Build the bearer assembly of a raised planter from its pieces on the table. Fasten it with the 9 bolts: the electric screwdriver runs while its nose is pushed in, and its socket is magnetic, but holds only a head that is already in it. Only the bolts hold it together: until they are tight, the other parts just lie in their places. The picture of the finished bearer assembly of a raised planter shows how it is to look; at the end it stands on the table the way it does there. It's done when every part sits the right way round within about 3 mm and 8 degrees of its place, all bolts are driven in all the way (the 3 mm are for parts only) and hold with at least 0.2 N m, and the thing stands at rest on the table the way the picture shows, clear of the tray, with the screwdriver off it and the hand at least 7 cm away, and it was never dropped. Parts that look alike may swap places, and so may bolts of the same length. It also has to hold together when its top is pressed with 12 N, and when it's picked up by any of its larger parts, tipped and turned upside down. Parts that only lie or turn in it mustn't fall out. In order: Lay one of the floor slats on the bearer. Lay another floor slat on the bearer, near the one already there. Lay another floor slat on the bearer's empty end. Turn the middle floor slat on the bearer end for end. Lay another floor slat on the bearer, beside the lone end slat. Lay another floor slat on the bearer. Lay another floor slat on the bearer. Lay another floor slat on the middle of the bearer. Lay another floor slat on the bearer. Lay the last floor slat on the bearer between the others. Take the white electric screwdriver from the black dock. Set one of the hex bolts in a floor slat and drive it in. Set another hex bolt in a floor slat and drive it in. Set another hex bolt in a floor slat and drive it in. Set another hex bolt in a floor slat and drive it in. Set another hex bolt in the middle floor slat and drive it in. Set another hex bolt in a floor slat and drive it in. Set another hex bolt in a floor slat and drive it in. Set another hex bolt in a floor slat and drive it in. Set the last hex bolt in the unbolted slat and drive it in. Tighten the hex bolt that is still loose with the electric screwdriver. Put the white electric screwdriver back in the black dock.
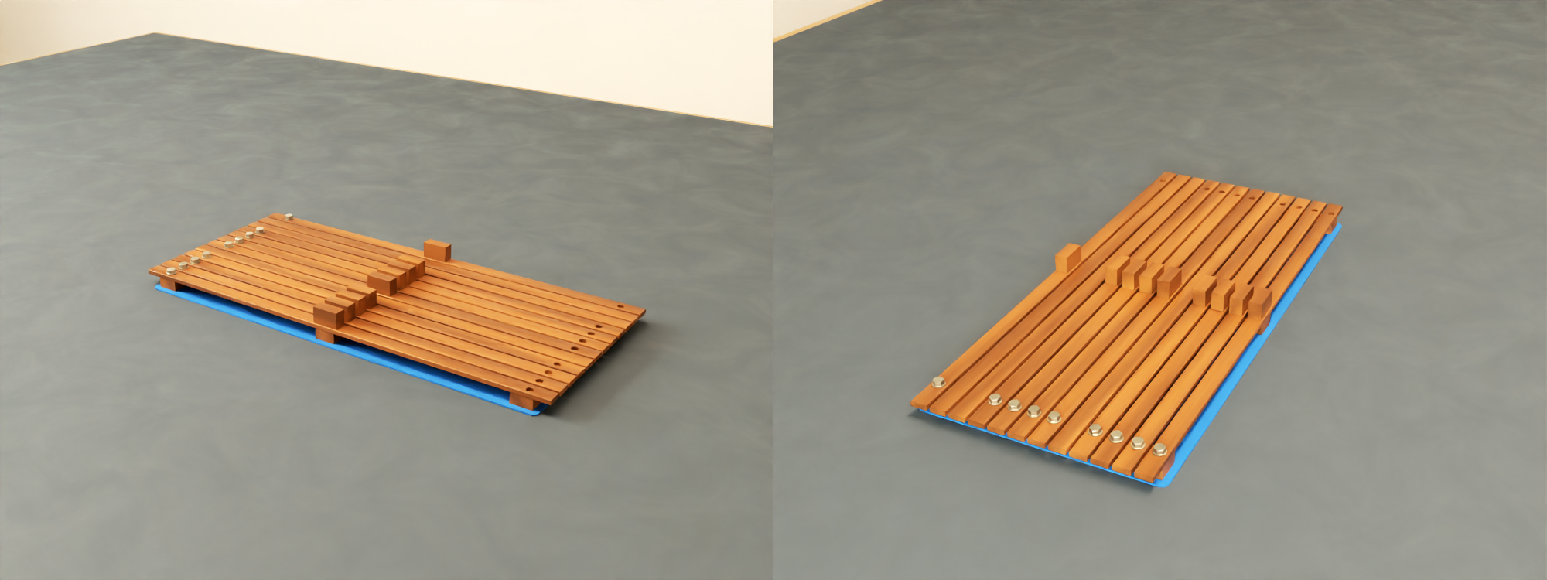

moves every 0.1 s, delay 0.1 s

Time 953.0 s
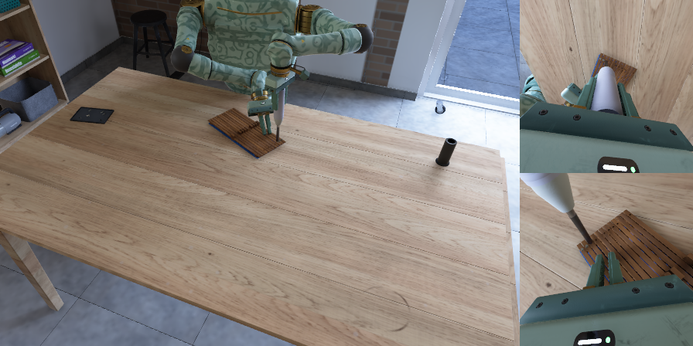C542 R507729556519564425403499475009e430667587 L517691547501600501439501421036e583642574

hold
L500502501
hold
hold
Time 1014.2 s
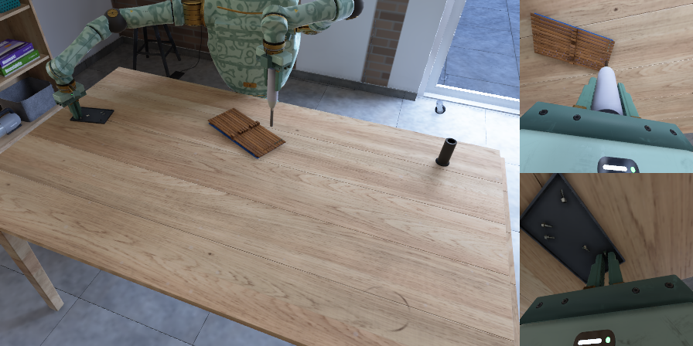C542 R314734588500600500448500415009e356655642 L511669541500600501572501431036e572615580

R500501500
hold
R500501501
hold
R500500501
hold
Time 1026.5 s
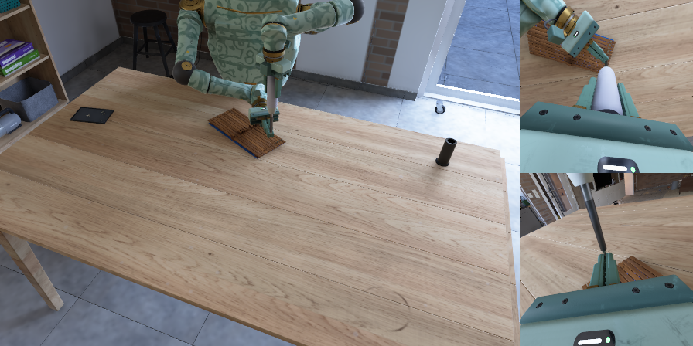C542 R510720541524520405403500475002e428684592 L510676541500600501572501431036e572618578

L500500500500513500500
L501500500500518500500
L502498501500520500500
L501498502499520500500
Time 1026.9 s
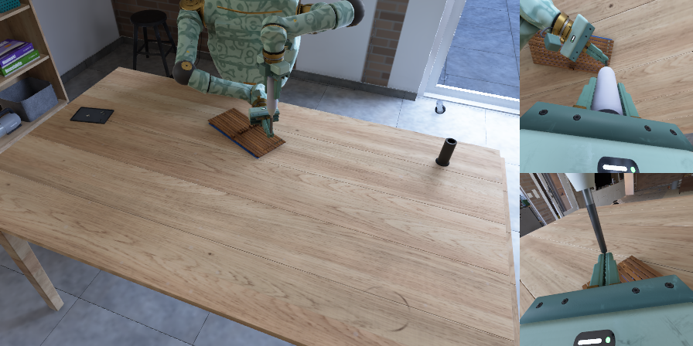C542 R510720541524520405403500475001e428684592 L511676541499600501558501418036e573621577

L500498503499519500500
L499498502500519499500
L498498502500520499500
L498498501500520500500
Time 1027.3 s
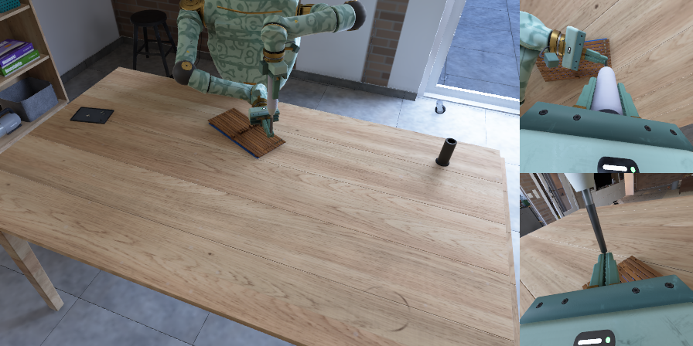C542 R510719541524520405403500475002e428684592 L511676541500600501531501405036e574624576

L499498500501519500500
L500498499501519500500
L501498500500519500500
L502499501500519501500
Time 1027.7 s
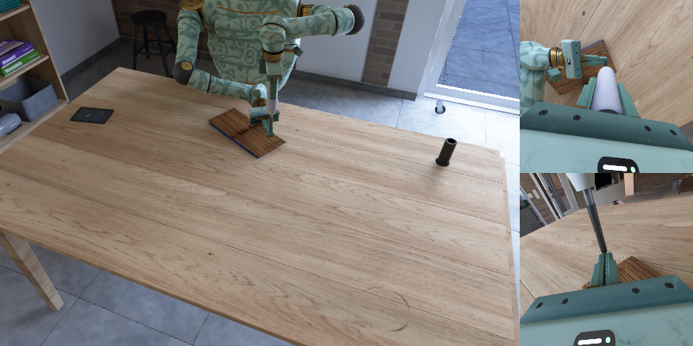C542 R510719541524520405403500475002e428684592 L511676541501600501503501400036e574627574

L502498502500520500500
L501498502500520500500
L500498502500519499500
L499498502500519499500
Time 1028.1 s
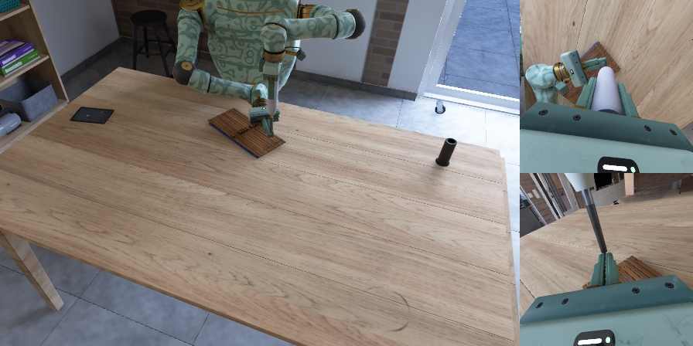C542 R510719541524520405403500475001e428684592 L511676541500600501470501405036e575630574

L499498501500520499500
L499498501500520500500
L500498501500519500500
L501498501500514500500
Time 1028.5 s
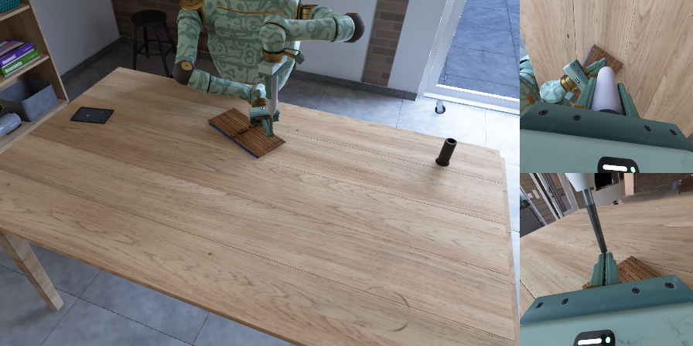C542 R510719541524520405403500475002e428684592 L511676541500600500447501415036e574633573

hold
hold
hold
hold
hold
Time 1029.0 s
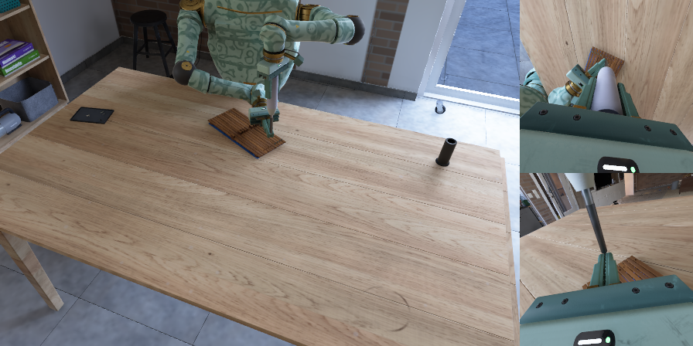C542 R510719541524520405403500475001e428684592 L511676541500600500440500420036e575633573

L500498501500501500500
hold
hold
hold
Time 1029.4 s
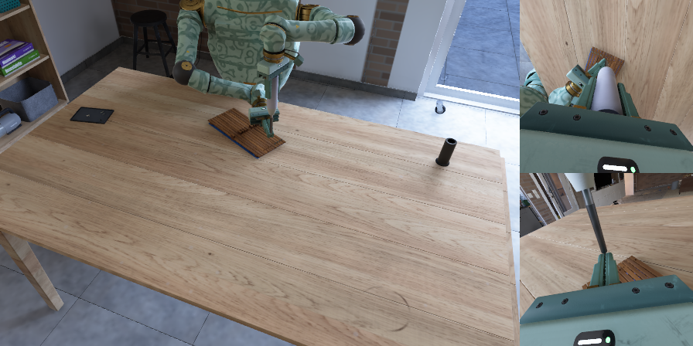C542 R510719541524520405403500475001e428684592 L511676541500600500439500421036e575634573

hold
hold
hold
hold
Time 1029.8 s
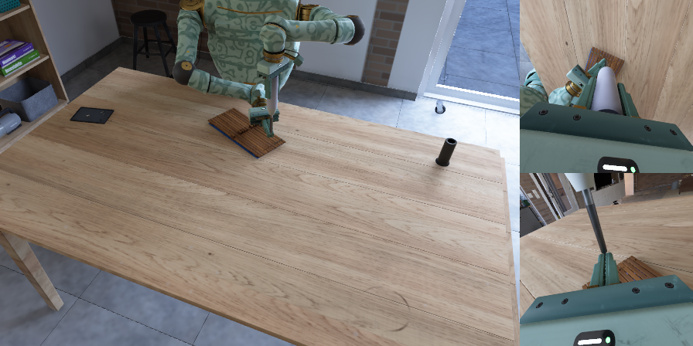C542 R510719541524520405403500475001e428684592 L511676541500600500439501421036e575633573

hold
hold
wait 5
R500500501500500500515
R500500501500500500508
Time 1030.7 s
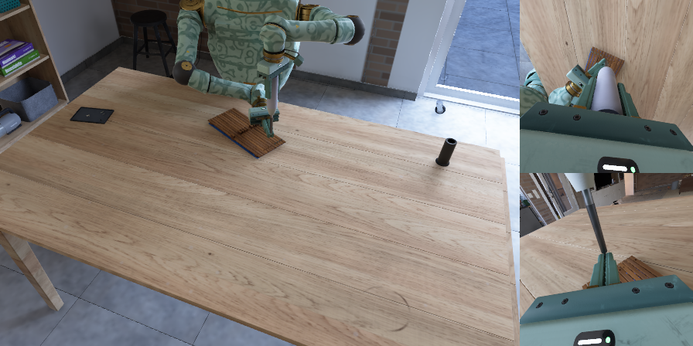C542 R510719541524520405403500475004e428685592 L511676541500600500439500421036e575633573

hold
hold
R500499502
R498499508
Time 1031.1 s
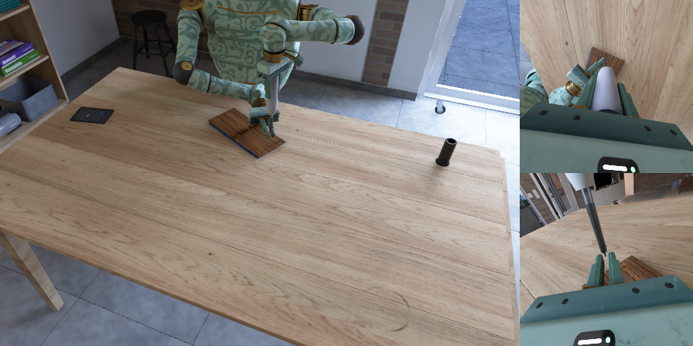C542 R510720541524520405403500475010e428685592 L511676541500600501439501421036e575633573

R496500514502500500500
R493502515507500502500
R490505513512500503500
R490508509515500504500e489490496
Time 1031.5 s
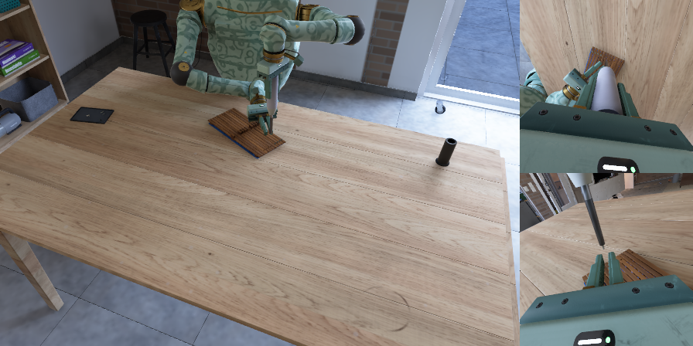C542 R507722547524533408403500475010e424685593 L511676541500600501439501421036e575633573

R490509506517500504500 L500500501
R490508505517500504500 L500504501
R489508506517500504500 L500508501
R491508506516500504500 L500512501
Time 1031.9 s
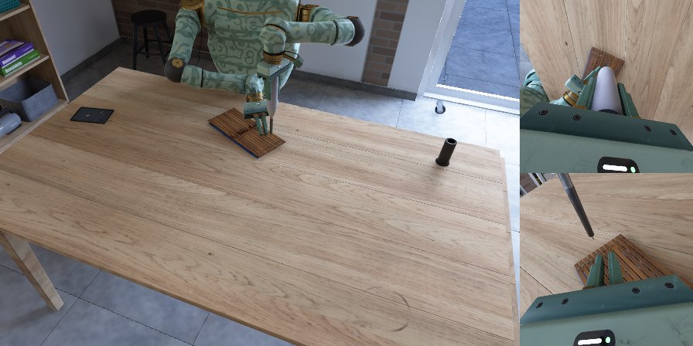C542 R503725549521553418403500475010e420680591 L511678541500600501439501421036e575635572

R492508505513500503500 L500514500
R495509503508500502500 L500515501
R498508501 L500513501
R500504501 L501511501
